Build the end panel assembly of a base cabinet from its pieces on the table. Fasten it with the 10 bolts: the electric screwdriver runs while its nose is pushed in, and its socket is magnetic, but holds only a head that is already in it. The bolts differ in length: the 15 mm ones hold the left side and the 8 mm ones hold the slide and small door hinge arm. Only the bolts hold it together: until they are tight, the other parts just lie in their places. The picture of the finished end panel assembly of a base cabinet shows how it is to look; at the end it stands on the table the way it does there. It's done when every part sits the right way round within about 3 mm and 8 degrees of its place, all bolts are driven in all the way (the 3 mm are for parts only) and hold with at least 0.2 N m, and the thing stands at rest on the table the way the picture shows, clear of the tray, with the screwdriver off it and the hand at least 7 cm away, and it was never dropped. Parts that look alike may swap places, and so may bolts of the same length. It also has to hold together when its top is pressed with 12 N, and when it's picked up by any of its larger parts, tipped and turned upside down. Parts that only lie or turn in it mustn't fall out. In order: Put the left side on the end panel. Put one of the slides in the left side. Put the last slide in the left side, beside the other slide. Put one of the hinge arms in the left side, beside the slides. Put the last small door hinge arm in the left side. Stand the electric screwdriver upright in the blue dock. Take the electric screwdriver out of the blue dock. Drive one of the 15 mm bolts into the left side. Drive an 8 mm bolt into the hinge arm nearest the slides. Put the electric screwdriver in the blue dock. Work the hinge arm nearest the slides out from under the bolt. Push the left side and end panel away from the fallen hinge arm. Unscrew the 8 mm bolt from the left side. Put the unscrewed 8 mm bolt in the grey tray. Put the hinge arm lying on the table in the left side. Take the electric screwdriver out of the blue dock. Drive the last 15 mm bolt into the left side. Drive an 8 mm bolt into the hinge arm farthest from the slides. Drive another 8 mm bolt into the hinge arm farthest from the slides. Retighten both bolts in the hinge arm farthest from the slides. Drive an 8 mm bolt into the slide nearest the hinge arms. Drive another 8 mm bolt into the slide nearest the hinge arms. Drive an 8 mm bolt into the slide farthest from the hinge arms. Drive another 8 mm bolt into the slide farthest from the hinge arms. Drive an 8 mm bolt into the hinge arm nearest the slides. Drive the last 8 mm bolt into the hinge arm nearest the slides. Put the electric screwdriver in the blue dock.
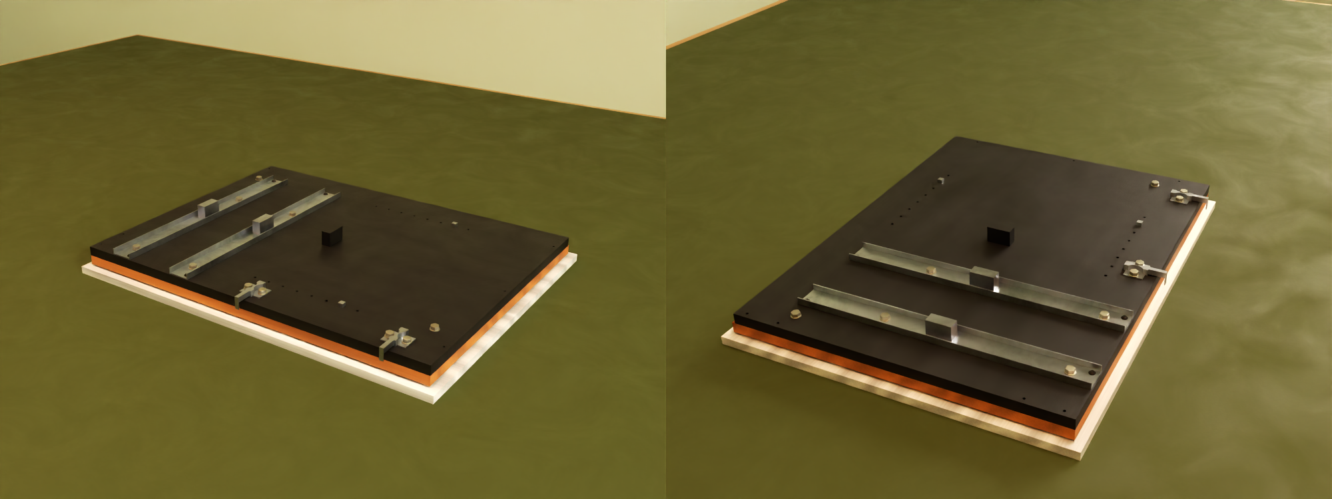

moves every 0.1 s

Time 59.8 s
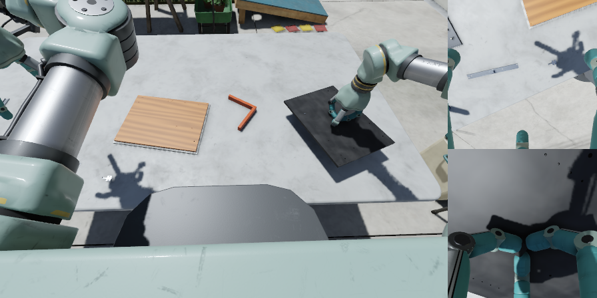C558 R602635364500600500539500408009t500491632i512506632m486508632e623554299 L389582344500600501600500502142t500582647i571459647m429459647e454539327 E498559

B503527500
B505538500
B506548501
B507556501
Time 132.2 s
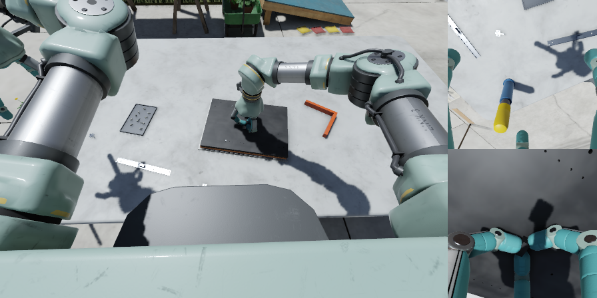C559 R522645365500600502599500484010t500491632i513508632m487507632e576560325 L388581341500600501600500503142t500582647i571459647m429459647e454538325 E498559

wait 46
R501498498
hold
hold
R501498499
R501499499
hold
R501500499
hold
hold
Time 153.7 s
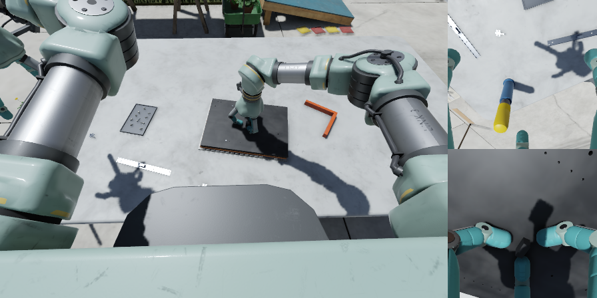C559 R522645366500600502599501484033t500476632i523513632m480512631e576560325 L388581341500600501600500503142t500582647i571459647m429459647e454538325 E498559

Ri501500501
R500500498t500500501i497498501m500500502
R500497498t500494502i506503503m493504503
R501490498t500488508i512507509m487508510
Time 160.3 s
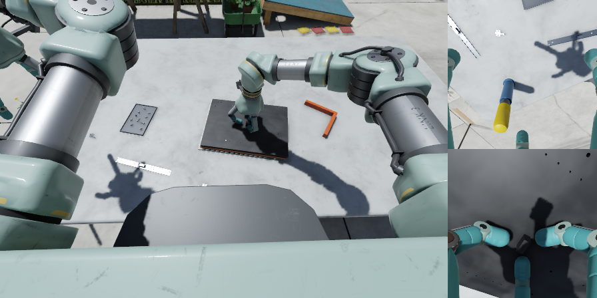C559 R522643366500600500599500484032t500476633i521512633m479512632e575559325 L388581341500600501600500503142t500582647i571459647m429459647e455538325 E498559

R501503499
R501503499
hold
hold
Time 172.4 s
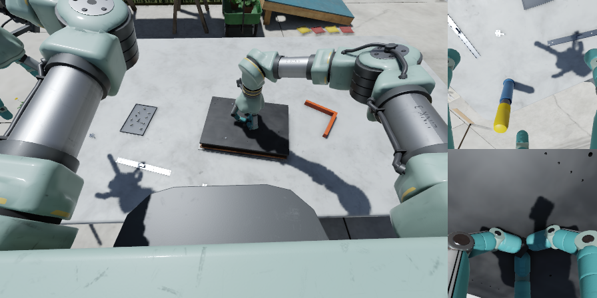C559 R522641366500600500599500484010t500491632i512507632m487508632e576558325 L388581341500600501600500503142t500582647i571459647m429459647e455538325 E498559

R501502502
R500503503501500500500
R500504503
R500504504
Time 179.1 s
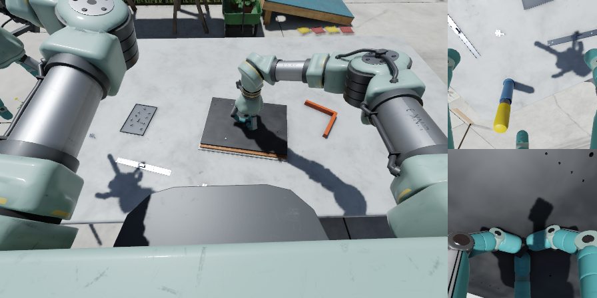C559 R522645368500600501599500485010t500491632i512507632m486508632e574560325 L388581341500600501600500503142t500582647i571459647m429459647e455538325 E498559

R500498500
hold
hold
R501498499
R501498498
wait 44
Rm520488482
hold
hold
hold
hold
hold
hold
R501498498
hold
R501498497
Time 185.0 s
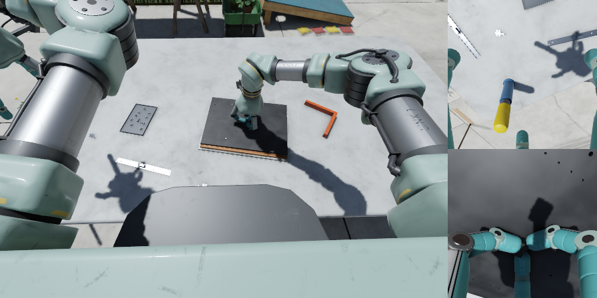C559 R522645368500600501599500485010t500491632i512507632m487508632e574560325 L388581341500600501600500503142t500582647i571459647m429459647e455538325 E498559

hold
hold
R500498498
hold
R499499499
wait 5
R500499499501501500500
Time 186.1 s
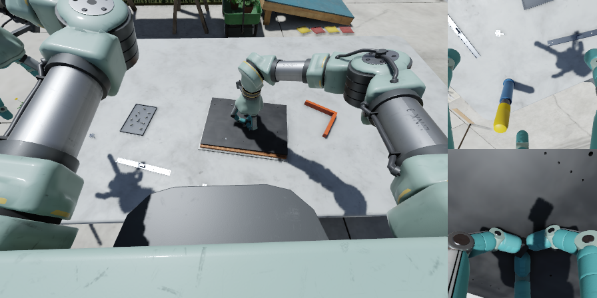C559 R522645368500600501599500485010t500491632i512507632m487508632e574560325 L388581341500600501600500503142t500582647i571459647m429459647e454538325 E498559

hold
hold
R500499499
hold
hold
hold
hold
Rm520487482
hold
hold
hold
hold
hold
hold
hold
hold
hold
hold
hold
Ri480488482
hold
hold
hold
hold
hold
hold
hold
hold
hold
hold
hold
hold
hold
hold
hold
hold
hold
hold
hold
hold
hold
hold
hold
hold
hold
hold
hold
hold
hold
hold
hold
hold
hold
hold
hold
hold
hold
hold
hold
hold
hold
hold
hold
hold
hold
hold
hold
hold
hold
hold
hold
hold
hold
hold
Rm519486482
hold
hold
hold
hold
hold
hold
hold
hold
hold
hold
hold
hold
hold
hold
hold
hold
hold
hold
hold
hold
hold
hold
hold
hold
hold
hold
hold
hold
hold
hold
hold
hold
hold
hold
hold
hold
hold
hold
hold
hold
hold
hold
hold
hold
hold
hold
hold
hold
hold
hold
hold
hold
hold
hold
hold
hold
hold
hold
hold
hold
hold
hold
hold
hold
hold
hold
hold
Rm519486483
hold
hold
hold
hold
hold
hold
hold
Ri480489482
hold
hold
hold
hold
hold
hold
hold
hold
hold
hold
hold
hold
hold
hold
hold
hold
hold
hold
hold
hold
hold
hold
hold
hold
hold
hold
hold
hold
hold
hold
hold
hold
hold
hold
hold
hold
hold
hold
hold
hold
hold
hold
hold
hold
Rm518485483
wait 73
Rt500516487
hold
hold
hold
hold
hold
hold
hold
hold
hold
hold
hold
hold
hold
hold
hold
hold
hold
hold
hold
hold
hold
hold
hold
R500497499
R501496499
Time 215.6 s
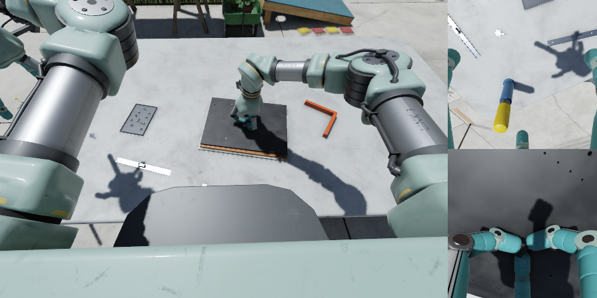C559 R522645368500600502599500485010t500491632i512507632m487508632e574560325 L388581341500600501600500503142t500582647i571459647m429459647e454538325 E498559

R501494498
R500492497
R499491495
R499493494500500501500
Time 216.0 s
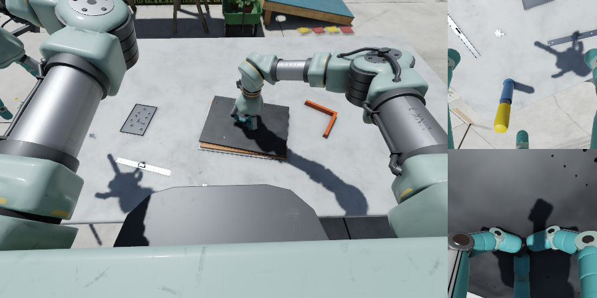C559 R522648371500600502599500484010t500490632i512507632m486507632e574563328 L387585345500600501600500502142t500582647i571459647m429459647e454542328 E498559

R500495494
hold
R500497497
Rm520487482
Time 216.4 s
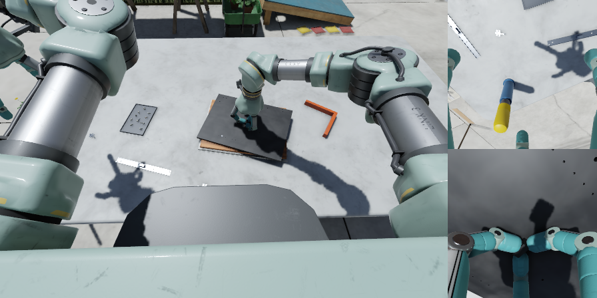C559 R522643366499600502599501485010t500490632i511508632m485506632e576559325 L388581341500600501600500503142t500582647i571459647m429459647e455538325 E498559

Ri482486482
Ri483486483
Ri483485483
Ri484485483m521489482
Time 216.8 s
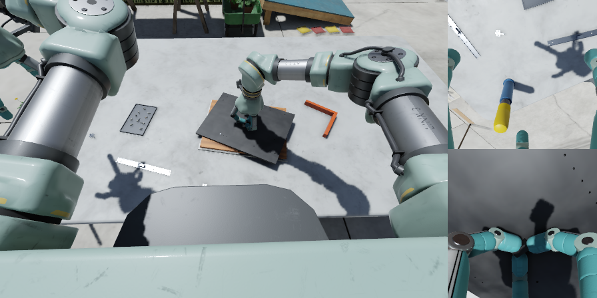C559 R522643366499600501599501484010t500490633i510509632m485505632e576559325 L388581341500600501600500503142t500582647i571459647m429459647e455538325 E498559

hold
hold
Ri484484483
Rm522490482
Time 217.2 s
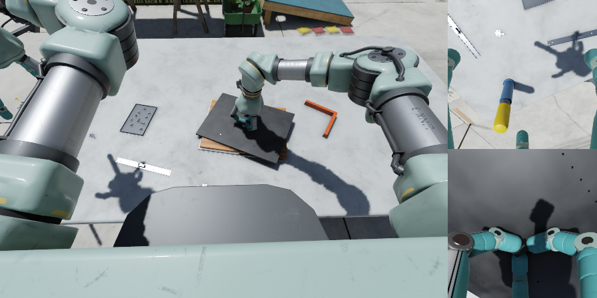C559 R522643366499600501599501484010t500490633i510508632m485505632e576559325 L388581341500600501600500503142t500582647i571459647m429459647e455538325 E498559

Rt499517486
Rt499517486i484484483
Rt499517486
Rt499517486
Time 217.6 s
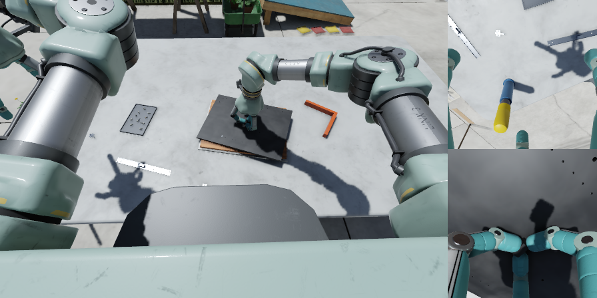C559 R522643366499600501599501484010t500490633i511507632m486506632e576559325 L388581341500600501600500503142t500582647i571459647m429459647e455538325 E498559

Rt499517486
Rt499516486
hold
Rt499517485
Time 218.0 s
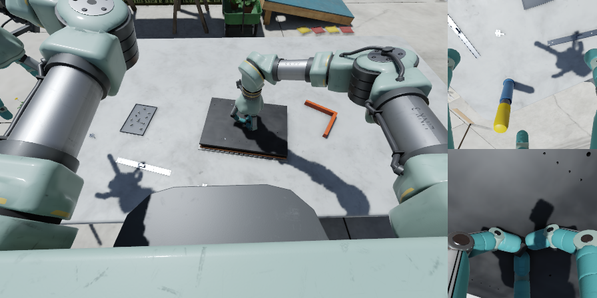C559 R522643366499600501599501484010t500490632i513505632m486507632e576559325 L388581341500600501600500503142t500582647i571459647m429459647e455538325 E498559

hold
hold
hold
Ri481487482
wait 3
Rm520488482
hold
Rt499517485
Rt499517485
Rt499517485i481488482
Rt499517485
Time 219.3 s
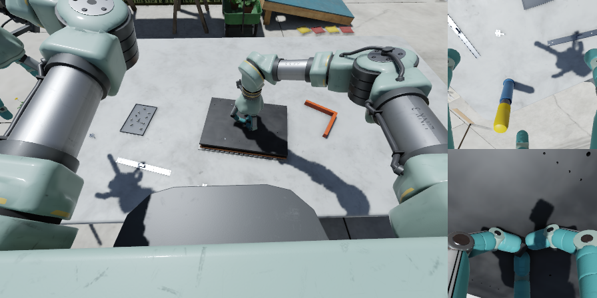C559 R522643366499600501599501484010t500490632i512506632m486507632e576559325 L388581341500600501600500503142t500582647i571459647m429459647e455538325 E498559

Rt499517485
Rt499517485
Rt499517485
Rt499517485
Rt499517485
Rt499517485
Rt499517485
Rt499517485
Rt499517485
Rt499517485
Rt499517485
Rt499517485
Rt499517485
Rt499517485
Rt499517485
Rt499517485
Rt499517485
Rt499517485i481488483
Rt499517485
Rt499517485
Rt499517485
Rt499517485
Rt499517485i481489483
Rt499517485
Rt499517485
Rt499517485
Rt499517485
Rt499517485
Rt499517485
Rt499517485
Rt499517485
Rt499517485
Rt499517485
Rt499517485
Rt499517485
Rt499517485
Rt499517485
Rt499517485
Rt499517485
Rt499517485
Rt499517485
Rt499517485
Rt499517485
Rt499517485
Rt499517485
Rt499517485
Rt499517485
Rt499517485
Rt499517485
Rt499517485
Rt499517485
Rt499517485
Rt499517485i481490483
R501499498t499517485
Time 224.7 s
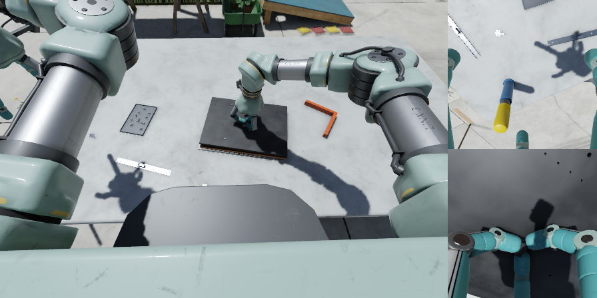C559 R522643366499600501599501484010t500490632i512506632m486507632e576559325 L388581341500600501600500503142t500582647i571459647m429459647e455538325 E498559

R501499498501500500500t499517485
R501500498t499517485
R501501498t499517485
R501501498t499517485
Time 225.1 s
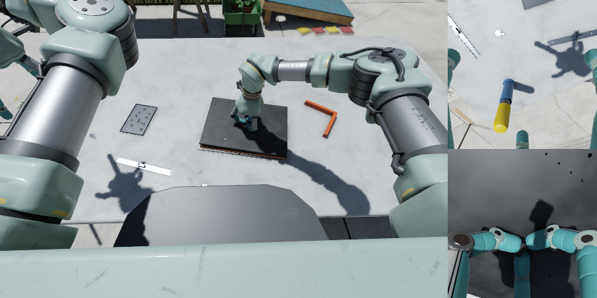C559 R522644366499600502599501484010t500490632i512506632m486507632e576559325 L388581341500600501600500503142t500582647i571459647m429459647e455538325 E498559

R501502498t499517485
Rt499517485
R500500499t499517485
R500497499t499517485
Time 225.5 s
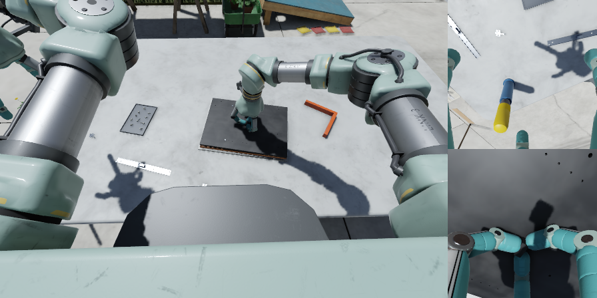C559 R522645366499600502599501484010t500490632i512506632m486507632e576560325 L388581341500600501600500503142t500582647i571459647m429459647e455538325 E498559

Rt499517485
Rt499517485
Rt499517485
Rt499517485
Rt499517485
Rt499517485
Rt499517485
Rt499517485
Rt499517485
Rt499517485i481490484
Rt499517485
Rt499517485
Rt499517485
Rt499517485
Rt499517485
Rt499517485
Rt499517485
Rt499517485
Rt499517485
Rt499517485
Rt499517485
Rt499517485
Rt499517485
Rt499517485
Rt499517485
Rt499517485
Rt499517485
Rt499517485
Rt499517485
Rt499517485
Rt499517485
Rt499517485
Rt499517485
Rt499517485
Rt499517485
Rt499517485
Rt499517485
Rt499517485
Rt499517485
Rt499517485
Rt499517485
Rt499517485
Rt499517485i481491484
Rt499517485
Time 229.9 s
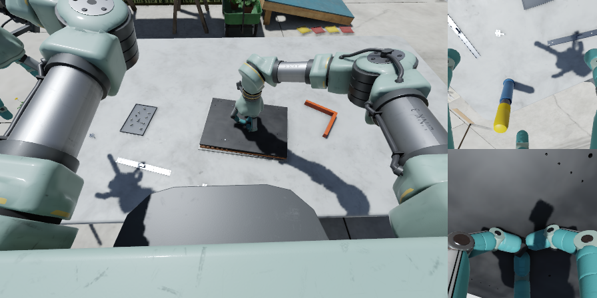C559 R522645366499600502599501484010t500490632i512506632m486507632e576560325 L388581341500600501600500503142t500582647i571459647m429459647e455538325 E498559

Rt499517485
Rt499517485
Rt499517485
Rt499517485
Rt499517485
Rt499517485
Rt499517484
Rt499517484
Rt499517484
Rt499517485
Rt499517485
Rt499517485
Rt499517484
Rt499517484
Rt499517484
Rt499517485
Rt499517485
Rt499517485
Rt499517484
Rt499517484
Rt499517484
Rt499517485
Rt499517485
Rt499517484
Rt499517484
Rt499517484
Rt499517485
Rt499517485
Rt499517484
Rt499517484
Rt499517484
Rt499517485
Rt499517485
Rt499517484
Rt499517484
Rt499517484
Rt499517485
Rt499517485
Rt499517484m521487481
Rt499517484
Rt499517484
Rt499517484
Rt499517484
Rt499517484
Rt499517485i481491485
Rt499517485
Rt499517485
Rt499517485
Rt499517485
Rt499517485
Rt499517485
Rt499517485
Rt499517485
Rt499517485
Rt499517485
Rt499517485
Rt499517485
Rt499517485
Rt499517485
Rt499517485
Rt499517485
Rt499517485
Rt499517485
Rt499517485
Rt499517485
Rt499517485
Rt499517485
Rt499517485m521488481
Rt499517485
Rt499517485
Rt499517485
Rt499517485
Rt499517485
Rt499517485
Rt499517485
Rt499517485
Rt499517485
Rt499517485
Rt499517485
Rt499517485
Rt499517485
Rt499517485
Rt499517485
Rt499517485
Rt499517485
Rt499517485
Rt499517485
Rt499517485
Rt499517484
Rt499517484
Rt499517484
Rt499517484
Rt499517484
Rt499517484
Rt499517484
Rt499517484i481492485
Rt499517484
Rt499517484
Rt499516485
Rt499516485
Rt499516485
Rt499516484
Rt499516484
Rt499516485
Rt499516485i481491485
Rt499516485
Rt499516485
Rt499516485
Rt499516485
Rt499516485
Rt499516485
Rt499516485
Rt499516485
Rt499516485
Rt499516485
Rt499516485
Rt499516485
Rt499516485m522488480
Rt499516485
Rt499516485m521488481
Rt499516485
Rt499516485
Rt499516485
Rt499516485m522488480
Rt499516485
Rt499516485m521488481
Rt499516485
Rt499516485
Rt499516485m522488480
Rt499516485
Rt499516485
Rt499516485m521488481
Rt499516485
Rt499516485
Rt499516485m522488480
Rt499516485
Rt499516485
Rt499516485m521488481
Rt499516485
Rt499516486
Rt499516485m522488480
Rt499516485
Rt499516485
Rt499516486m521488481
Rt499516486
Rt499516486
Rt499516485m522488480
Rt499516485
Rt499516486
Rt499516486m521488481
Rt499516486
Rt499516486
Rt499516486m522488480
Rt499516486
Rt499516486
Rt499516486
Rt499516486
Rt499516486
Rt499516486
Rt499516486
Rt499516486
Rt499516486
Rt499516486
Rt499516486
Rt499516486
Rt499516486
Rt499516486
Rt499516486
Rt499516486
Rt499516486
Rt499516486
Rt499516486
Rt499516486
Rt499516486
Rt499516486
Rt499516486
Rt499516486
Rt499516486
Rt499516486
R500498498t499516486
Rt499516486
R500498498500499500500t499516486
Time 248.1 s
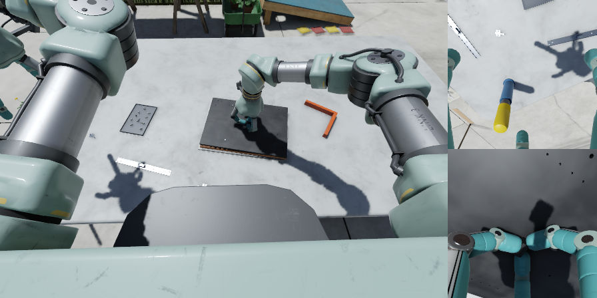C559 R522645366499600502599501484010t500491632i512507633m486508632e576560325 L388581341500600501600500503142t500582647i571459647m429459647e455538325 E498559

Rt499516486
Rt499516486
Rt499516486
R500497499500499500500t499516486
Rt499516486
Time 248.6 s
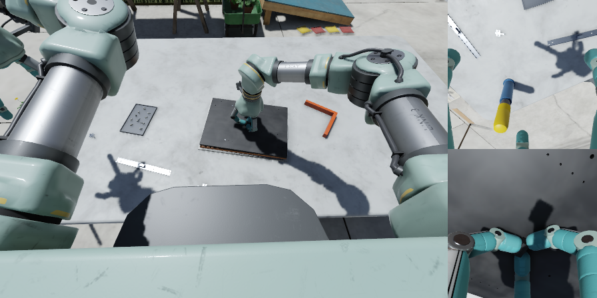C559 R522645366499600502599501485010t500491632i512507633m486508632e576560325 L388581341500600501600500503142t500582647i571459647m429459647e455538325 E498559

Rt499516486
R500497499500499500500t499516486
Rt499516486
R500498499t499516486
Rt499516486
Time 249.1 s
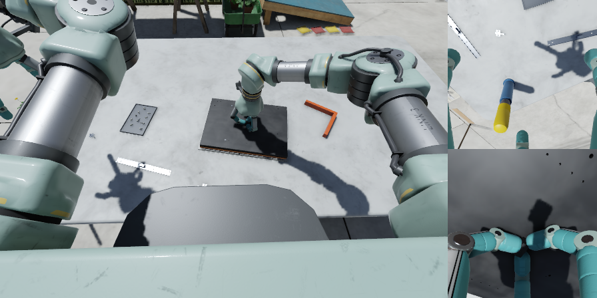C559 R522645366500600502599501487010t500491632i512507633m486508632e575560325 L388581341500600501600500503142t500582647i571459647m429459647e455538325 E498559

R500499499t499516486
Rt499516486
R500499499t499516486
Rt499516486
R501499499t499516486
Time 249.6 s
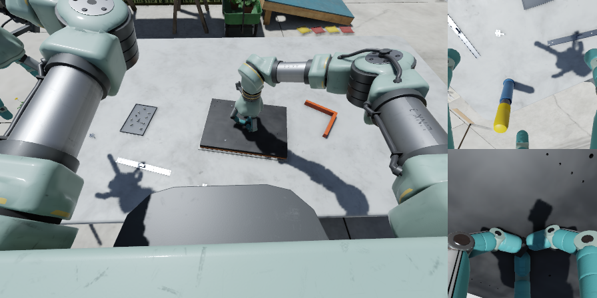C559 R522645366500600502599501487010t500491632i512507633m486508632e575560325 L388581341500600501600500503142t500582647i571459647m429459647e455538325 E498559

Rt499516486
Rt499516486
Rt499516486
Rt500515489i480488481m519488483
R501500498m518488484
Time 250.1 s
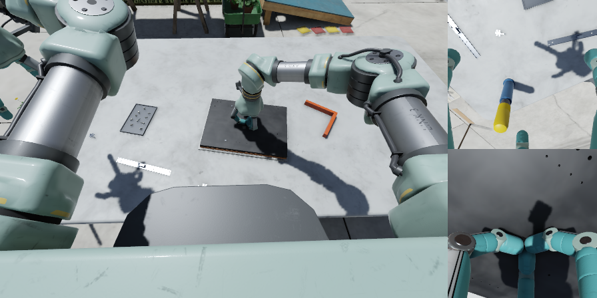C559 R522645367499600502599501487002t500493631i509507631m496508627e575560325 L388581341500600501600500503142t500582647i571459647m429459647e455538325 E498559

Ri481489483m509490493
Rt500513491i481493485m504494500
Rt500512493i482492486m500498506
Rt500512492
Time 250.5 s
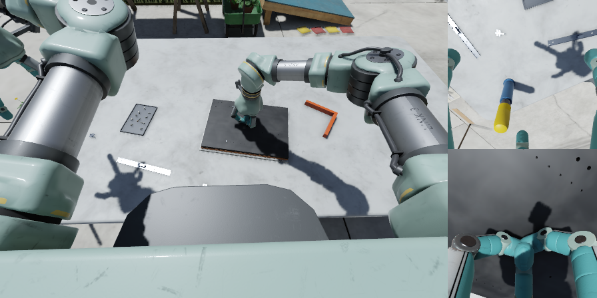C559 R522644367499600502599501487000t500498628i507501629m507498617e575559325 L388581341500600501600500503142t500582647i571459647m429459647e455538325 E498559

Rt500513491i481491484m501498503
Rt500514490i480491483m502497502
hold
Rm501497501
Rt500514489i479490482m501497501
Ri479489481m501497500
Rt500515488
Ri478489481m501497500
hold
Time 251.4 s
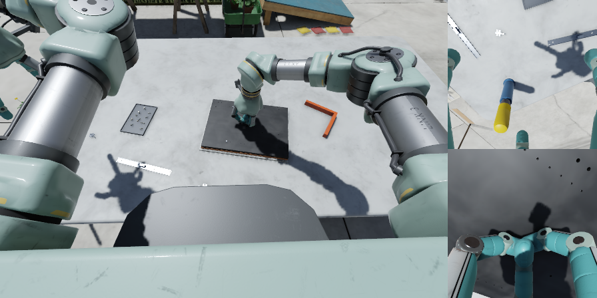C559 R521643367499600503599501487000t500500631i506502631m510496618e575559325 L388581341500600501600500503142t500582647i571459647m429459647e455538325 E498559

hold
Ri478489480m501498500
hold
Rt500515487
Rt500515488
hold
hold
hold
hold
Rm501498501
hold
Ri477488480
Rt500516487m501498500
hold
Ri477488479
hold
hold
hold
hold
hold
hold
hold
hold
hold
hold
hold
hold
hold
hold
hold
hold
hold
hold
hold
hold
hold
hold
hold
hold
Ri476488479
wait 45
Rt500514488i478489481m499499501
R505505496t500511491i481490485m496500504
R505503496t500510493i483492488m494501506
R505500496t500508494i485493490m493502507
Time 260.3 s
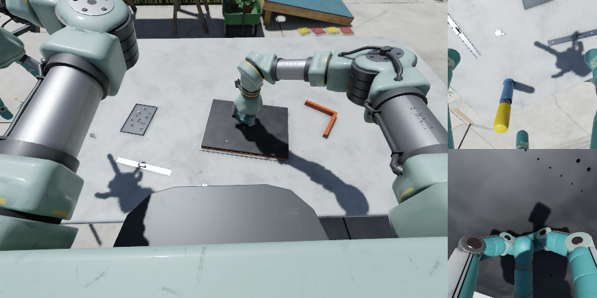C559 R521643367499600502599501487000t500501632i506502632m511495619e575559326 L388581341500600501600500503142t500582647i571459647m429459647e455538325 E498559

R505497497t500508494i486494490m493503507
R505493497t500502496i491497493m489505509
R505488498t500499498i494499497m488506511
R504484498t500486500i504505499m479511512
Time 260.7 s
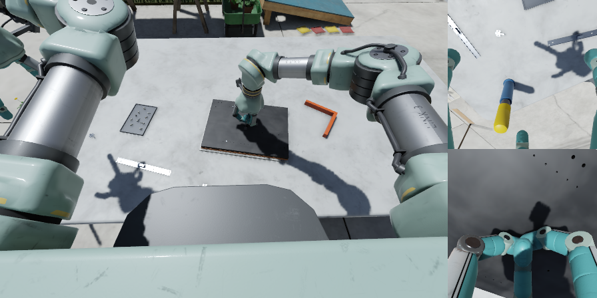C559 R522641366500600502599501487000t500499632i507501633m508496621e576558325 L388581341500600501600500503142t500582647i571459647m429459647e455538324 E498559

R501481499t500494501i498502500m486508512
R499480499t500488501i505506500m480512512
R499480498t500498499i500501499m486508511
R499480499t500492498i507503498m483509508
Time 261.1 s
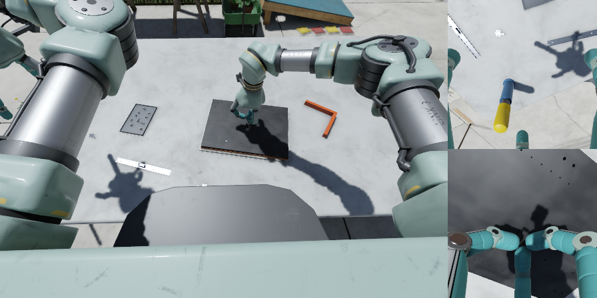C559 R522636367499600502599501487007t500488633i511506633m492505631e577554326 L388581341500600501600500503142t500582647i571459647m429459647e454538325 E498559

R500481499t500485500i513507499m482510502
R500484499t500480502i520512505m478512506
R500488498t500480509i522513513m478512513
Rt500478513i518511512m482510512
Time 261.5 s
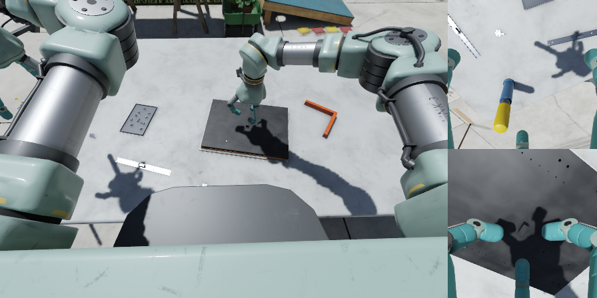C559 R522631367499600502599501487056t500466639i531518641m468518641e577551326 L388581341500600501600500503142t500582647i571459647m429459647e454538325 E498559

Rt500484510i514508508m487508508
Rt500491505i507504503m493504503
hold
hold
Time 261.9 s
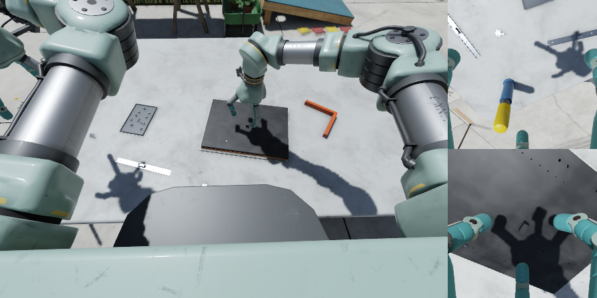C559 R522631367499600502599501487078t500453647i541524646m459524646e577551326 L388581341500600501600500503142t500582647i571459647m429459647e455538325 E498559

Rt500498499
Rt500499500
Rt500499500
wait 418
B500503500
B500511500
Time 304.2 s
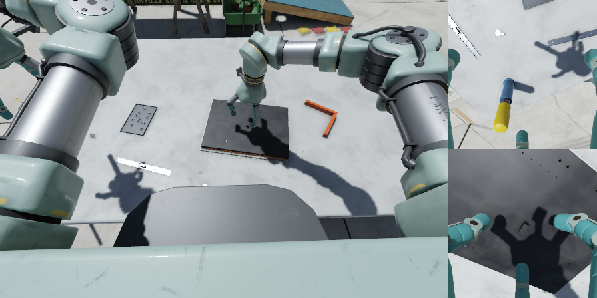C559 R521631367499600502599501487079t500452646i541524646m459524646e577551326 L388581341500600501600500503142t500582647i571459647m429459647e454538325 E498559

B501523500
B501536500
B501547500
B501555500
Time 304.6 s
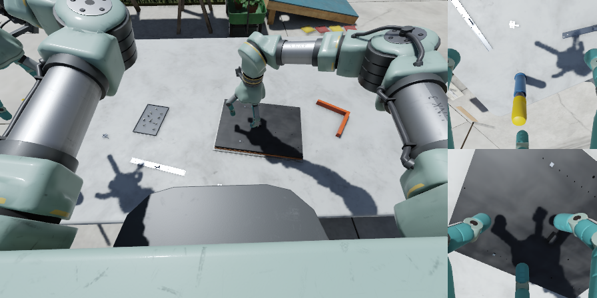C559 R519634366499600502599501486079t500452646i541524646m459524646e577554325 L385585341500600500600500502142t500582647i571459647m429459647e454542324 E498559

B501561500
B501565500
B501565500
B502562500
